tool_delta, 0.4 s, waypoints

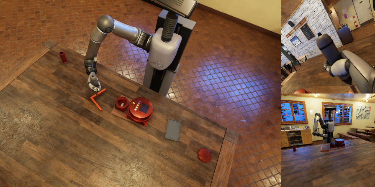R -152 921 586, 80 18 -57, -58 3 -81, 0, tips 14 42 100, 17 49 105, 3 47 104, -10 45 101. Base. Camera 1168, 9 85 52, 100 -10 0

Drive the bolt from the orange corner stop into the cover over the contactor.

R596480641555499503500t502505498i500494498r500500500 B500500500
